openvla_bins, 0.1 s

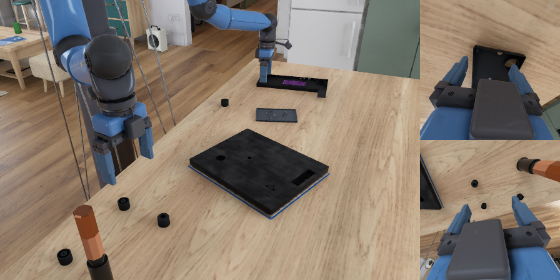R -164 49 736, 4 85 52, -58 44 -69, 94. L 242 -282 1585, 3 85 52, 31 -50 81, 94. Base. Camera 638, -4 -85 -52

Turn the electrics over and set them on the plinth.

128 128 128 128 128 128 255 128 129 130 128 128 128 255 128 128 128
